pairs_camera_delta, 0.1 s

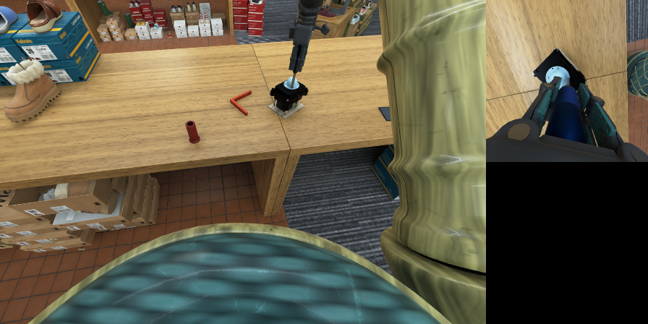R 218 -397 811, 0 57 82, -36 77 -53, 31. Base. Camera 656, 0 -59 -81

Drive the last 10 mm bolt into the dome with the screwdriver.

position x=-1 y=+4 z=+6 rotation rx=-0.1 ry=-0.3 rz=+0.3 grip=-31 | base forward=+0 left=+0 turn_left=+0.0
